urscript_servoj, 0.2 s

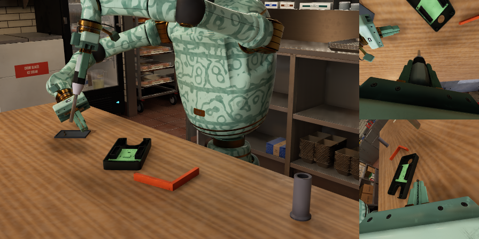R joints 81 45 -88 81 -60 56 -68, 565 -120 838, 4 83 -55, 88 -29 -37, 2. L joints 120 1 -96 67 124 -102 80, 604 -29 1033, 31 1 -95, 29 95 10, 33. Torso joints 243. Base. Camera 1209 1150 1266, -61 -74 -28, -76 64 -2
servoj([1.4083, 0.7821, -1.5327, 1.4201, -1.0501, 0.9805, -1.1888]) # right
rq_move(251) # right
servoj([2.0909, 0.0223, -1.6774, 1.1751, 2.1605, -1.7818, 1.3913]) # left
rq_move(177) # left
set_torso([0.243])
set_base([0.000, 0.000, 0.0000])

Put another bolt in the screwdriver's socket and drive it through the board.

servoj([1.3747, 0.6730, -1.4759, 1.2535, -1.0386, 1.1676, -1.5830]) # right
rq_move(255) # right
servoj([2.1225, -0.0519, -1.6861, 0.9847, 2.3930, -1.9081, 1.5238]) # left
rq_move(201) # left
set_base([0.000, 0.000, -0.0003])
